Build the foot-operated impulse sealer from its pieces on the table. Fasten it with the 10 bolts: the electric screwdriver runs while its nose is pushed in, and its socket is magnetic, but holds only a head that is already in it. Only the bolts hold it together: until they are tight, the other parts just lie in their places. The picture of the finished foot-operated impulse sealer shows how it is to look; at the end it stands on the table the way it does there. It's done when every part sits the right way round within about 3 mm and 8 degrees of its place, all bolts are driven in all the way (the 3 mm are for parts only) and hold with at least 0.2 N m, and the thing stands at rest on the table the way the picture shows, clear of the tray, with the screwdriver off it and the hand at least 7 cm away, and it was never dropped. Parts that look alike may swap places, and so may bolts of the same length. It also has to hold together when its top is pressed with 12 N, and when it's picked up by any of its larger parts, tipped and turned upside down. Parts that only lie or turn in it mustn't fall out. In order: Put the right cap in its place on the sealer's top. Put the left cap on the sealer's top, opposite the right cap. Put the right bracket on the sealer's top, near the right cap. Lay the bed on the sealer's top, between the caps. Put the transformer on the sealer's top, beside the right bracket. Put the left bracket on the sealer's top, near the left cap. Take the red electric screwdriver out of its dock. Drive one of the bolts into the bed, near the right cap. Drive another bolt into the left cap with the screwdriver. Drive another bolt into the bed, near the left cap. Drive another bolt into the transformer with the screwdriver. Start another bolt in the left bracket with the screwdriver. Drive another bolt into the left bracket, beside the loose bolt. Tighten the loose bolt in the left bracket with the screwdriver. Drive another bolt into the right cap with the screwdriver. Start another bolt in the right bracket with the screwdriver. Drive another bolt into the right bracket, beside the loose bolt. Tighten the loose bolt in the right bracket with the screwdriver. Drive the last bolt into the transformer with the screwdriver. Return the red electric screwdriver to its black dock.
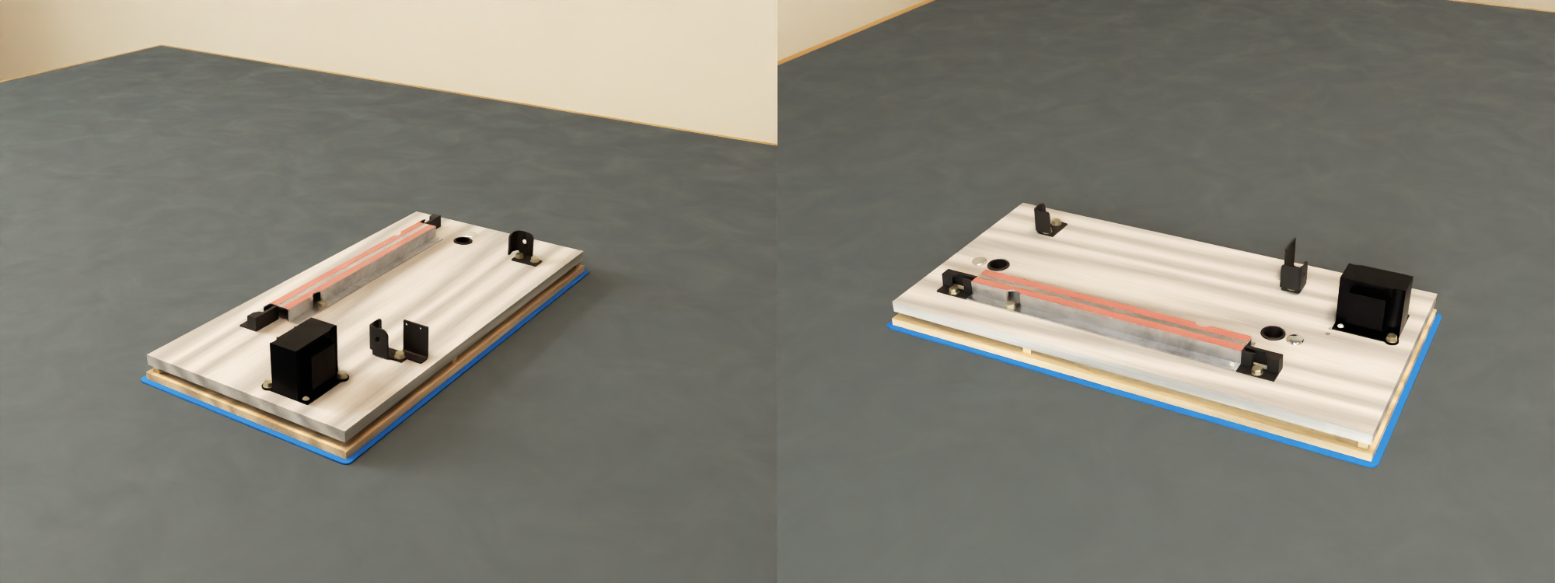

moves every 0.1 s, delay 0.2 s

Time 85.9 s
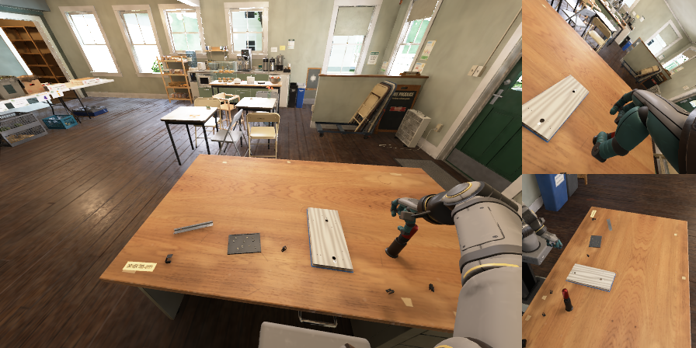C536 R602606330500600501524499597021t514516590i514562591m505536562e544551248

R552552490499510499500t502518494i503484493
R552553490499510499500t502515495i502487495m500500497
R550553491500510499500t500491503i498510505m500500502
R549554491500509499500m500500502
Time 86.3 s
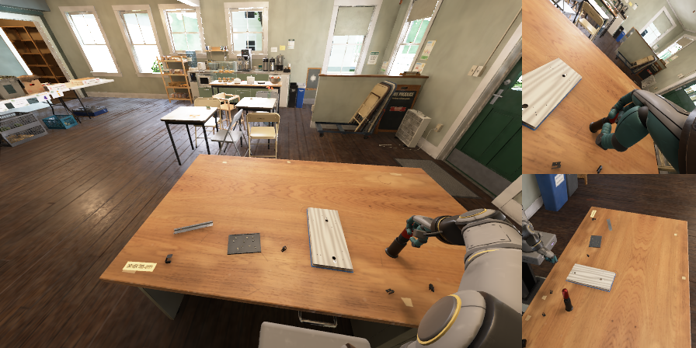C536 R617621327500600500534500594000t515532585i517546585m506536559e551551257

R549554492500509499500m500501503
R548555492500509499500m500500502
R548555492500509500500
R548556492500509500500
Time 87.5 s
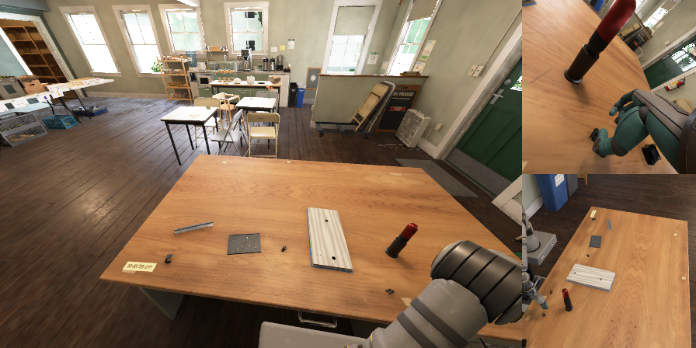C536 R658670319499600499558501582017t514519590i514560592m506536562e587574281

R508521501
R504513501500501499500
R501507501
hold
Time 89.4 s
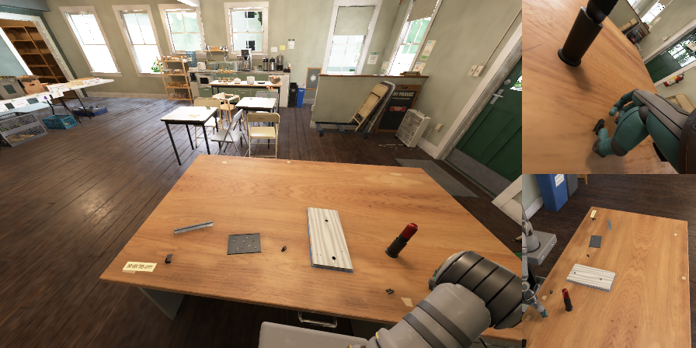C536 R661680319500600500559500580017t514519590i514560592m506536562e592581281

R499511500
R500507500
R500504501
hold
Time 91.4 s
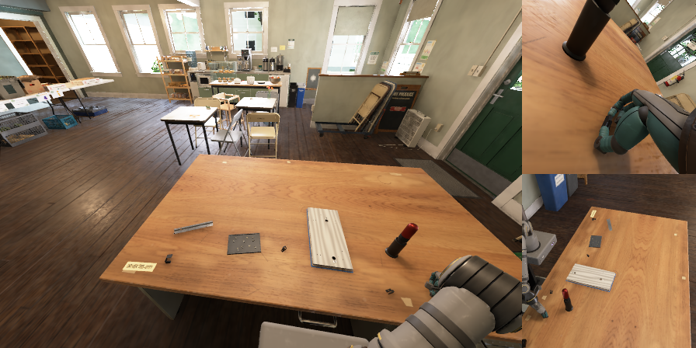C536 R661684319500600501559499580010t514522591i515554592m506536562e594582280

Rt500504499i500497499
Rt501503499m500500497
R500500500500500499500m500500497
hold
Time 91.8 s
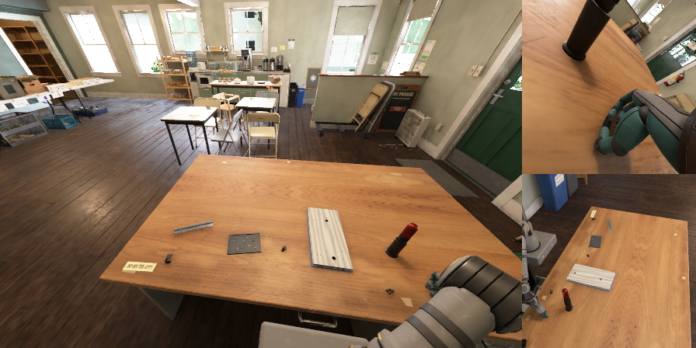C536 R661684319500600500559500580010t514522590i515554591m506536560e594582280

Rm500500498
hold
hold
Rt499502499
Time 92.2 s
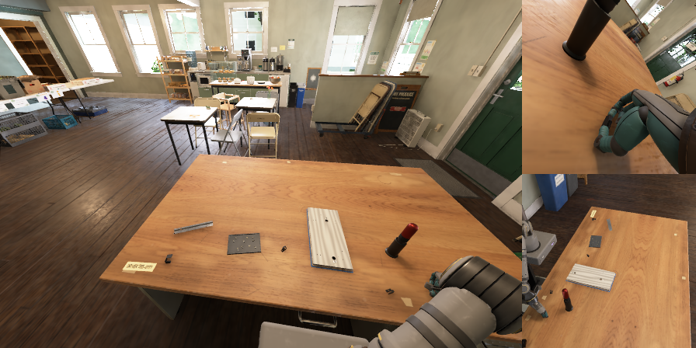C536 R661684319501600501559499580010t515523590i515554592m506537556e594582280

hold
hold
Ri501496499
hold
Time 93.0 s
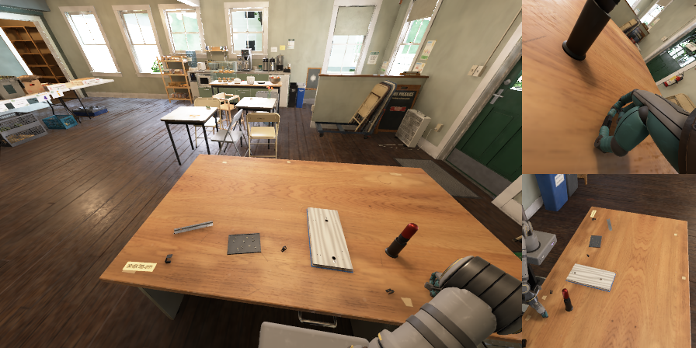C536 R661684319501600501559499580010t514523590i515554592m506536556e594582280

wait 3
R499498501
R497492502
R491487504500499500500
R481482509500497500500
R468482514500495500500
R455482521500493500500
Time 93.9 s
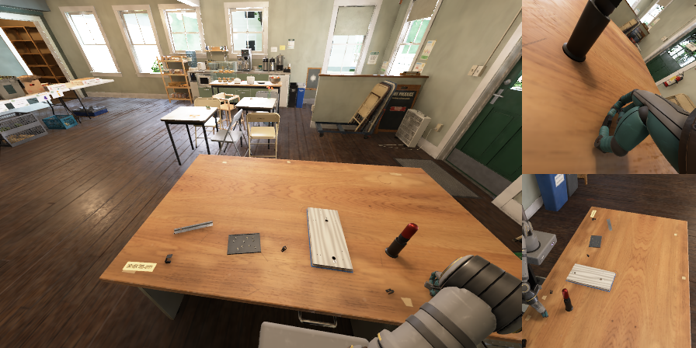C536 R660682319501600501559499581010t514523591i515554592m506536556e592580280

R446484526500492500500
R441486532500491500500
R441489537500490500500
R443491541500490500500
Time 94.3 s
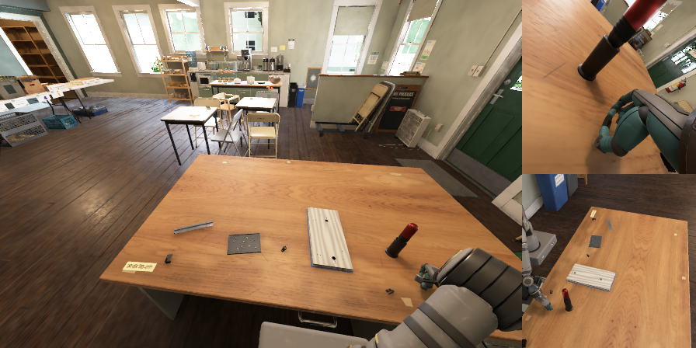C536 R647677325501600501554499584010t514523591i515554592m506536556e585572279

R446492545500490500500
R449492549500490501500
R452493553500489501500
R455494555499489501500
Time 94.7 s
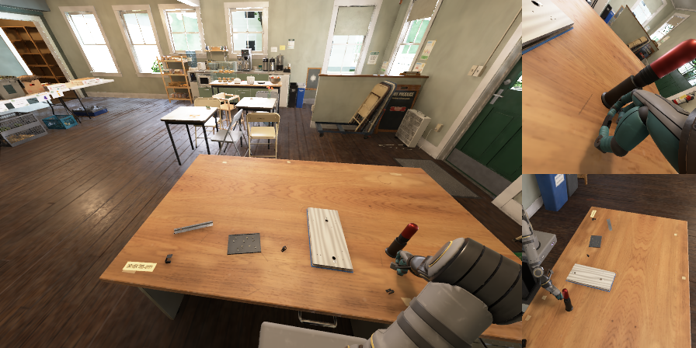C536 R629673339502600501544498590010t514523591i515554592m506536556e579568281

R458495558500489500500
R460496560500490500500
R462498561500490500500
R463499562500490500500
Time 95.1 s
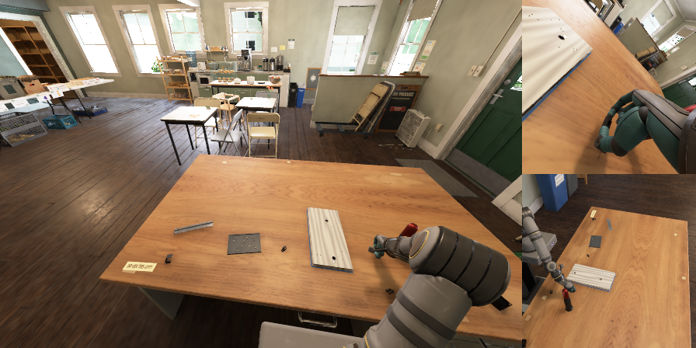C536 R617672353501600501535499594010t514523591i515554592m506536556e574569288

R464501562500489499500
R466502563501490499500
R468503560501490499500
R472505555501491500500t501502499
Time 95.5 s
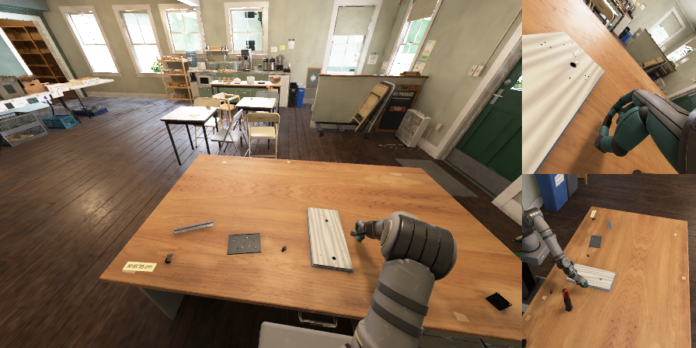C536 R606672371501600501525499597010t514523591i515554592m506536556e568575298

R475506547500492500500
R480508538500494500500
R485509529500495499500t500502499
R490511519
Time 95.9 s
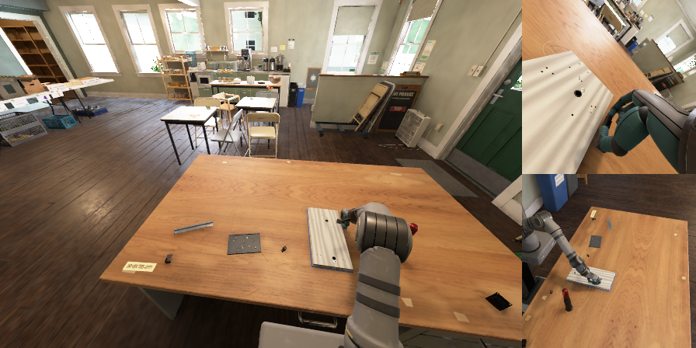C536 R598673388501600501516499599010t515523591i515554592m506536556e562583307

R494511511501498500500
R497509505
hold
R500503501
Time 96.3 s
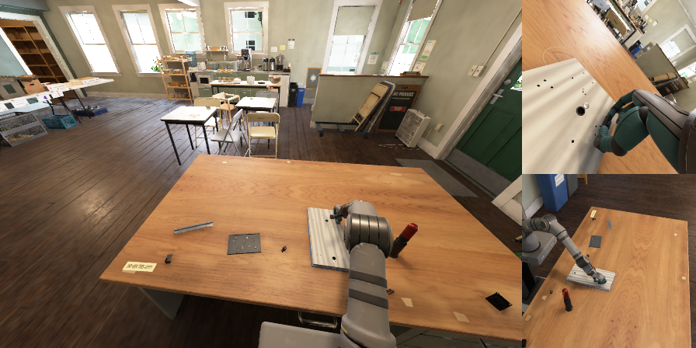C536 R595677393502600501512499599010t515523591i515554592m506536556e562588310

hold
hold
hold
hold
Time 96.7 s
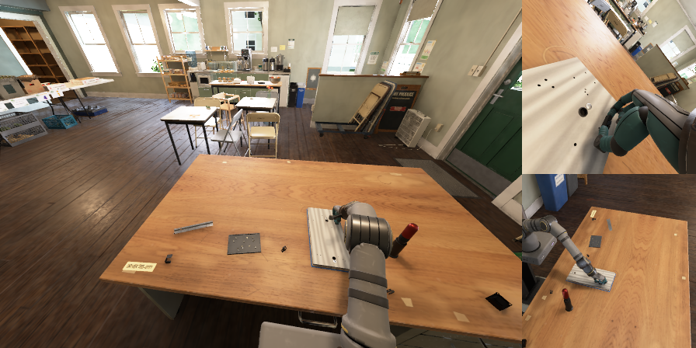C536 R595678394501600501512498599010t515523591i515554592m506536556e562588310

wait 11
R499500499
R498501498
R497502497
hold
R498501498
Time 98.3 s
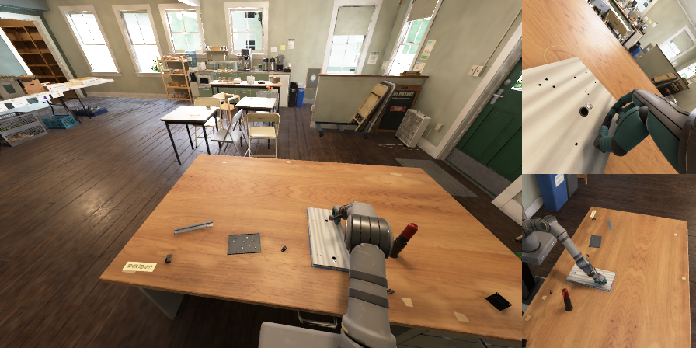C536 R594678394501600502512498599010t515523591i515554592m506536556e562588310

hold
hold
hold
hold
hold
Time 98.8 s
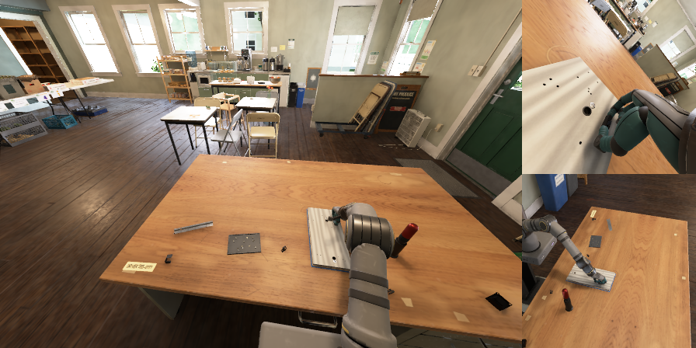C536 R594678393501600502512498599010t515523591i515554592m506536556e562587309

Rt499502499
hold
hold
Rt500502499
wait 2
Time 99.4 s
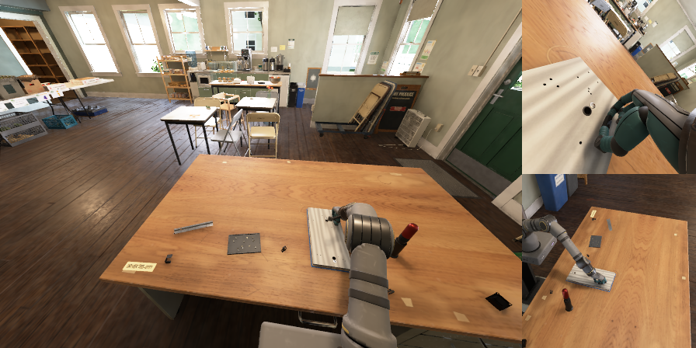C536 R594678393501600502512498599010t514523591i515554592m506536556e562587309

hold
hold
R501500500
hold
hold
hold
R500500500
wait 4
Rt500501499i500498499
Rt500501500i500499500
Rt500499500i500501500
Rt500498500i500501500
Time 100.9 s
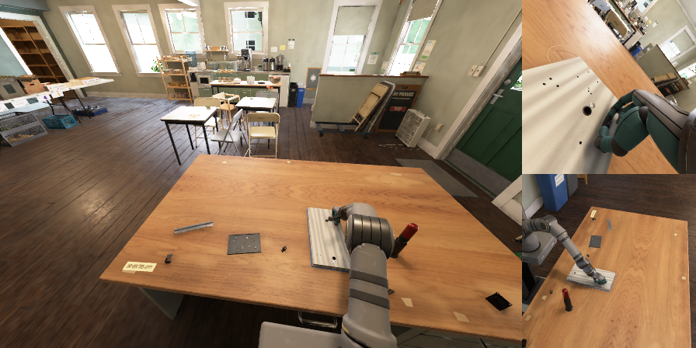C536 R594679393501600502512498599010t514523591i515554592m506536556e562588310

Rt500497500i500502499
Rt500497500i500503500
Rt499495500i499506500m500500502
Rt499497500i499505500m500500504
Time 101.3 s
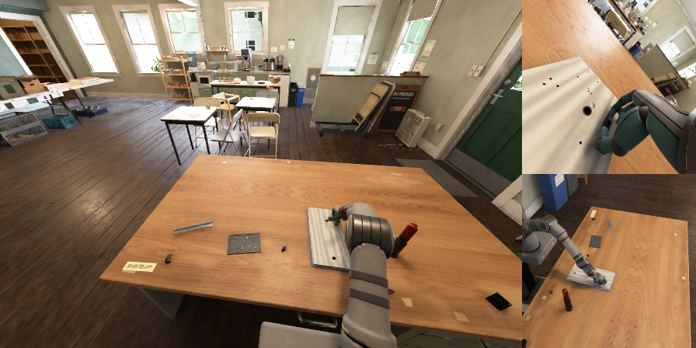C536 R594679393501600502512498599013t514521591i515556592m506536556e562588310

Rm500500505
hold
R500499500
R500495500m500500501
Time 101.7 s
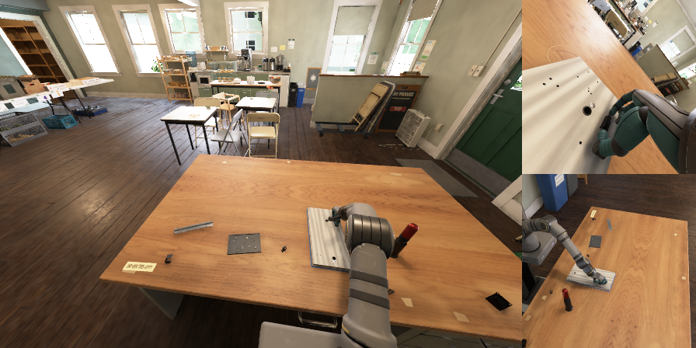C536 R594679393501600502512498599019t513517591i514561592m506536560e562588310

R500490500
R500483500
R500477500
R500471499
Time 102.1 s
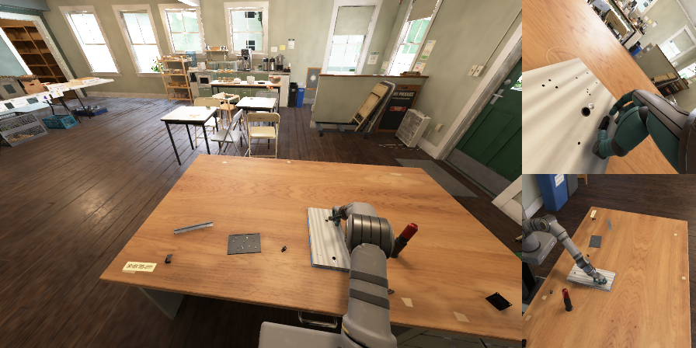C536 R594677393501600502512498599019t513517591i514561592m506536562e562586309

R500470499e487486495
R500476499
hold
hold
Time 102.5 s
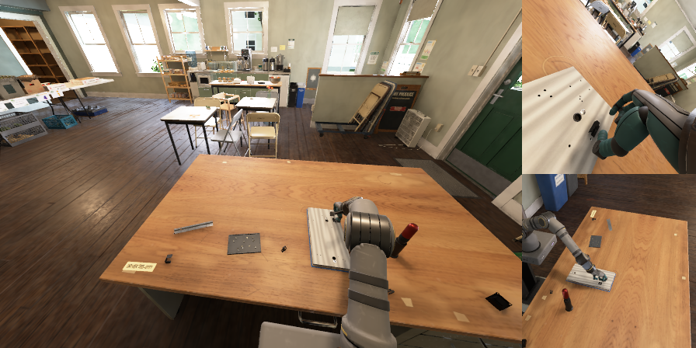C536 R594668393501600502512498599019t513517591i514561592m506536562e559582308

hold
hold
hold
hold
hold
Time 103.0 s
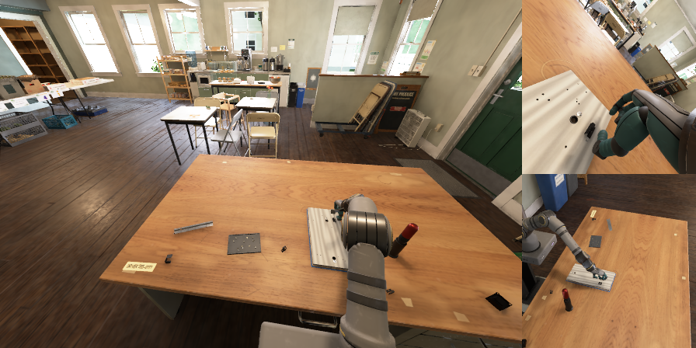C536 R594667393501600502512498599019t513517591i514561592m506536562e558582308

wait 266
R496499498499499502500
R490498495497498506500
R482496490494496511500
R474495484492495517500
R465494477489492523500
R458494469486489528500t500501500
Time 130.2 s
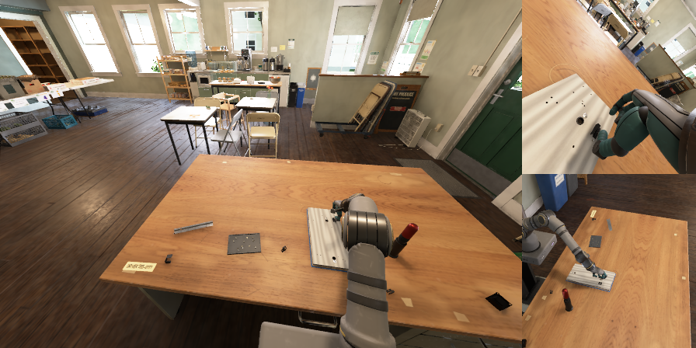C536 R589666391493600497509503600019t513517591i514561592m506536562e558581307

R455495462485486531500i500499500
R455495456484484532500
R459496450485481532500
R465497445486478531500
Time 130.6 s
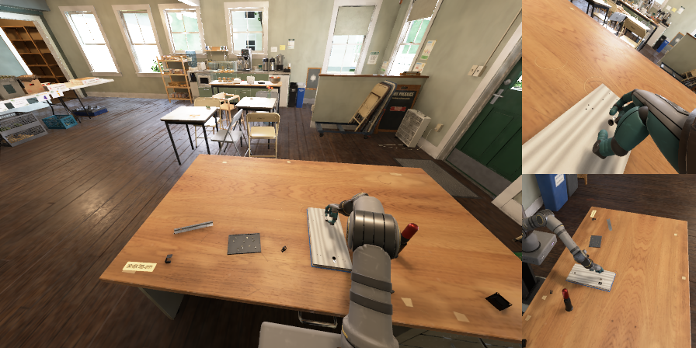C536 R574665378463591479491520598018t513518591i514561592m506536562e561579305

R474498440490474530500
R483498437494471528500
R495499435499468525500
R506500434505467521500e522510496
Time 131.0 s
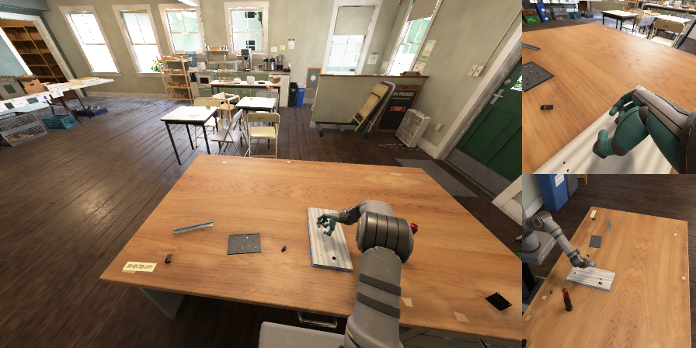C536 R566664363448576460465524591018t513518591i514560592m506536562e566580304

R517501436511466516500
R525501439516466512500
R531503443521467508500
R535505448524468505500
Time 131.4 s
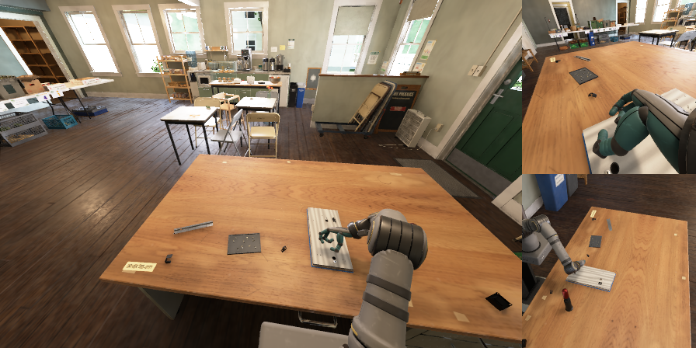C536 R569664343451570448434508574018t513518591i514560592m506536562e573582302

R538508453526469501500
R540510457527469499500
R544512462527470496500
R548513467527471495500
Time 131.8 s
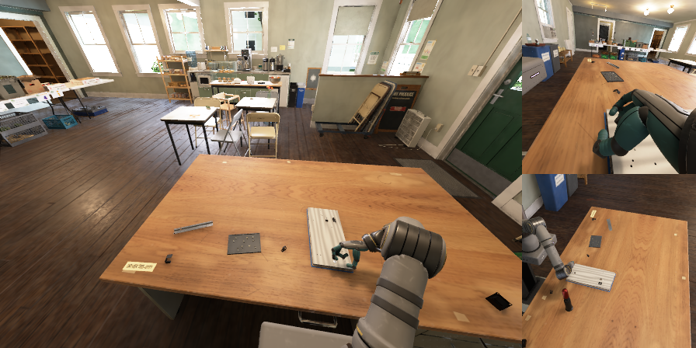C536 R580666329464581454414490550018t513518591i514560592m506536562e578582298

R553514472527471493500
R556514476527471492500
R559514480526470491500
R561515482525470490500
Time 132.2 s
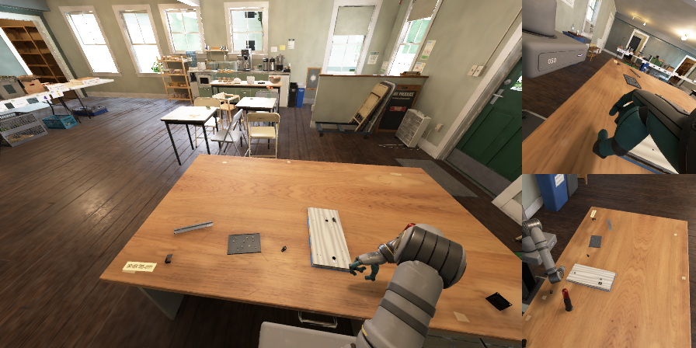C536 R595670320480594471403485518018t513518591i514560592m506536562e583582294

R557515486523472491500
R550516489519476491500
R538516492515481493500
R527516495510487494500
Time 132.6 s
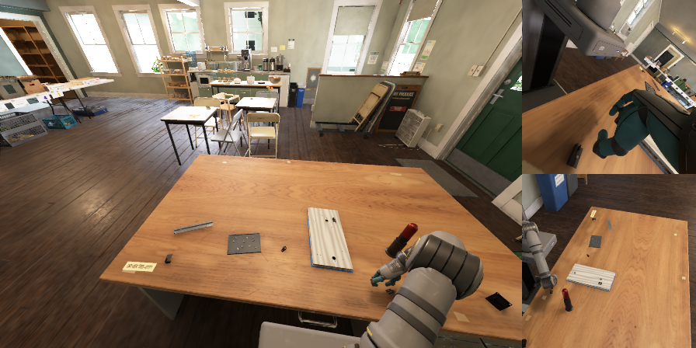C536 R613675316494599491401493487018t513518591i514560592m506536562e588585291

R516514497506492496500
R509511499503496498500
R504507500
hold
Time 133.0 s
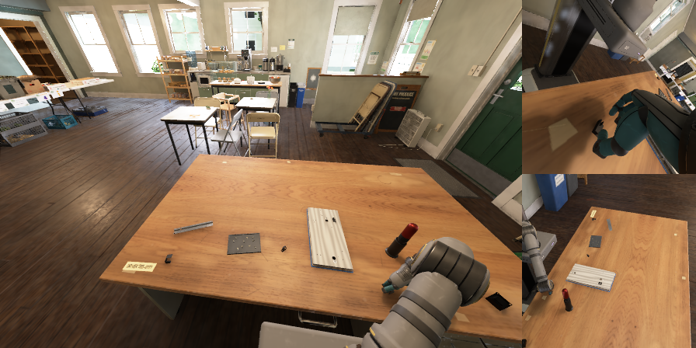C536 R620680315500600500403500475018t513518591i514560592m506536562e591588290

hold
hold
hold
hold
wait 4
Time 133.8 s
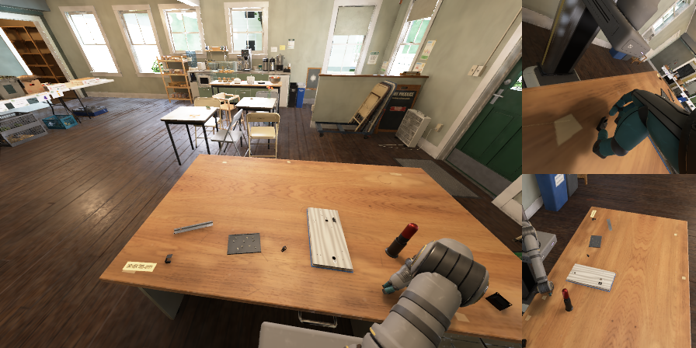C536 R620681315500600500403500475018t513518591i514560592m506536562e591589291

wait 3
R500503500
R500506500e500504504
R500508500
R500508500
R500506500
hold
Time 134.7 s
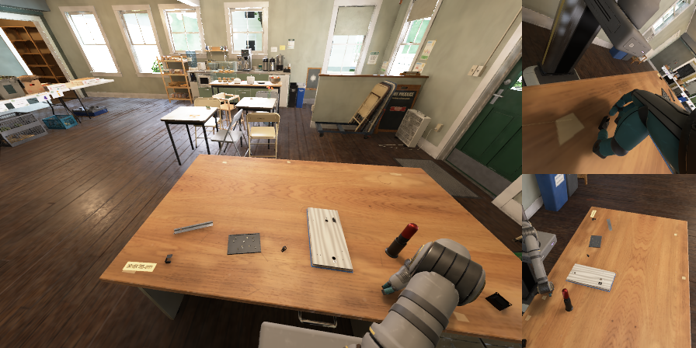C536 R620683315500600500403500475018t513518591i514560592m506536562e591590291

hold
hold
hold
R500500500
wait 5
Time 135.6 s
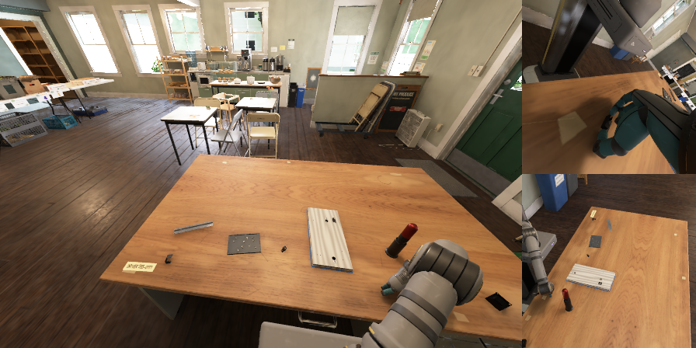C536 R620684315500600500403500475018t513518591i514560592m506536562e591591292

R500501500500500501500i500499500
Rt501504500i501495500
hold
Rt501504500i501495500
Rt500503500i500495500
Ri500495500
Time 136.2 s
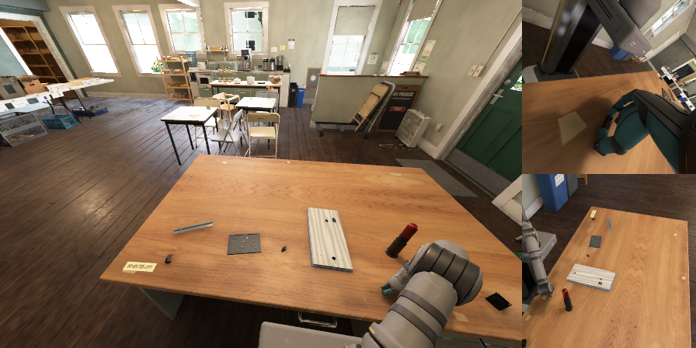C536 R620684315499600500403499475012t514522591i515556591m506536562e592591292

Rt500498500i500499500
Rt500501499i500498499m500500499
Rm500500497
Rt501504499i501497499
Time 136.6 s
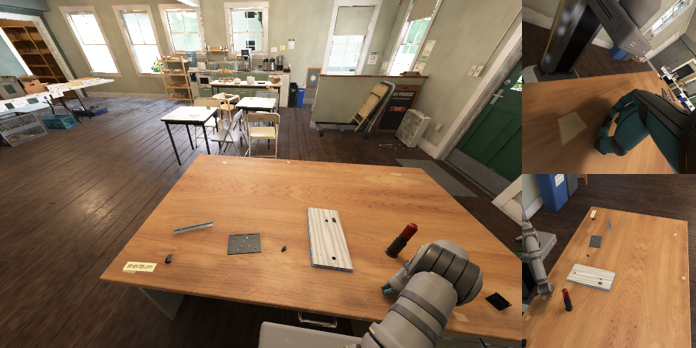C536 R620684315499600500403499475011t514521591i515554591m506536562e592591292

Rm500500497
Rt500503499m500500497
Ri500496499
hold
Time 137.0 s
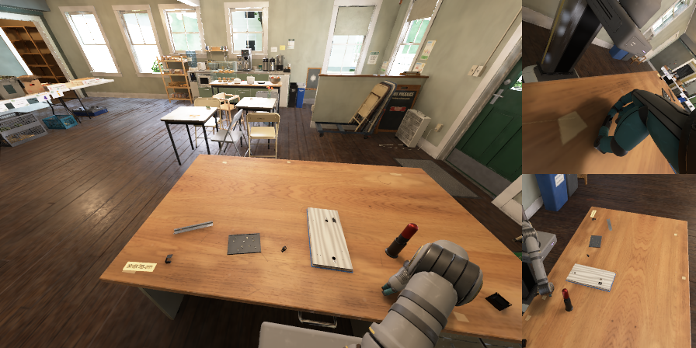C536 R620684315499600500403499475010t515523591i515554591m506536558e592591292

Rm500501499
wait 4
R500499500
R500493500
R500486500
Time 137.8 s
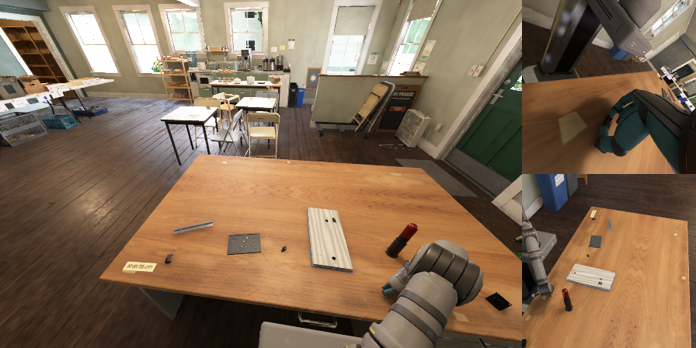C536 R620684315499600500403499475010t515523591i515554592m506537556e592591292

R500479500
R500477500
R500482500
hold
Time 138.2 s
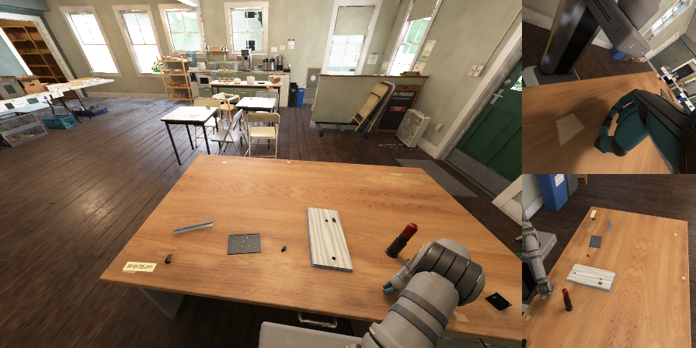C536 R620680315499600500403499475010t515523591i515554592m506537556e591588291

hold
hold
hold
hold
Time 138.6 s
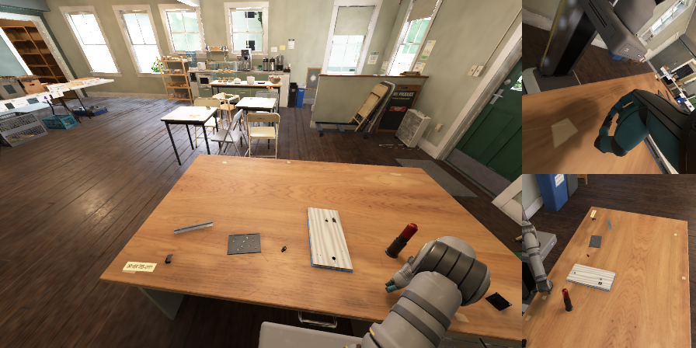C536 R620677315499600500403499475010t515523591i515554592m506537556e590587290

hold
hold
Rt499502499
hold
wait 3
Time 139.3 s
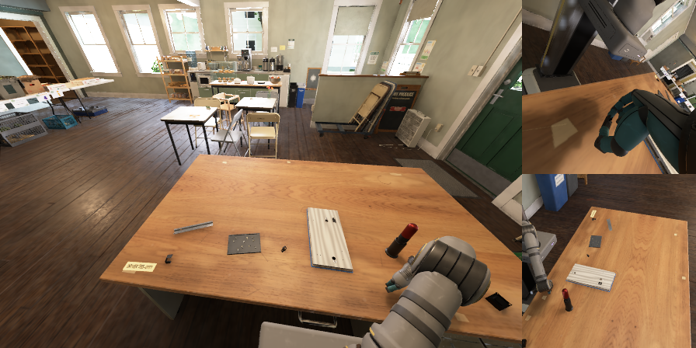C536 R620677315499600500403499475010t514523591i515554592m506537556e590587290

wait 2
B500503500
B500512500
B500526500
B500540500
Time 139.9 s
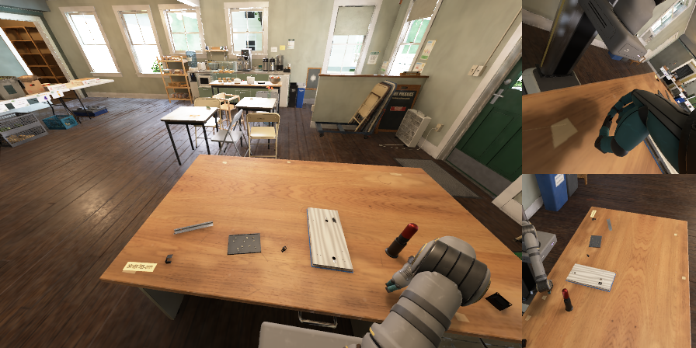C536 R619677315499600500403499475010t514523591i515554592m506537556e589587290

Ri501495498 B501552500
B501560500
B501566500
B500568500
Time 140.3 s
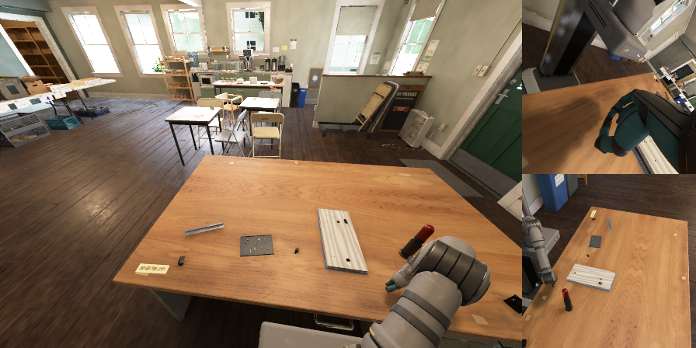C536 R612676316499600500403499475010t514523591i515554592m506537556e582586291

B500567500
B500562500
B501554500
B501543500
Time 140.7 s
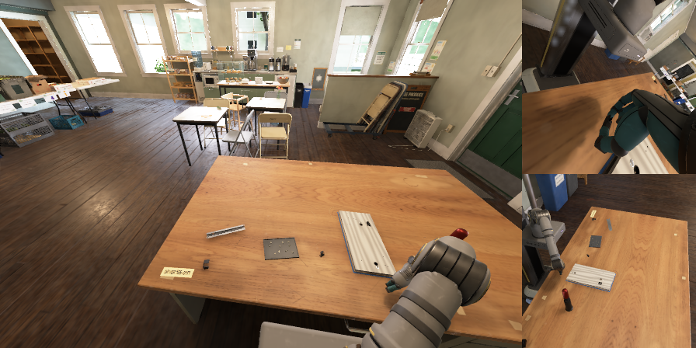C536 R612676312499600500403499475010t514523591i515554592m506537556e585586287

B500530500
B500515500
hold
hold
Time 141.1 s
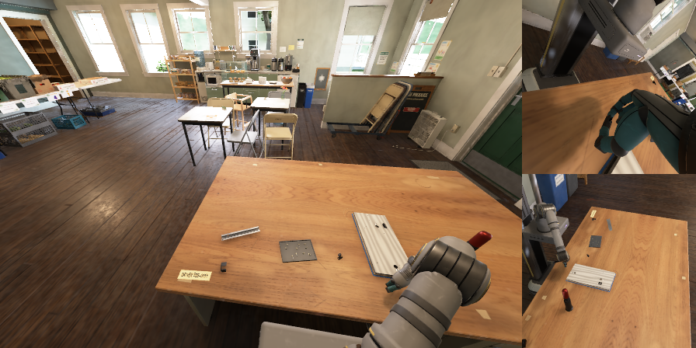C536 R620675316499600500403499475010t514523591i515554592m506537556e590585291

hold
hold
hold
Rt500501499
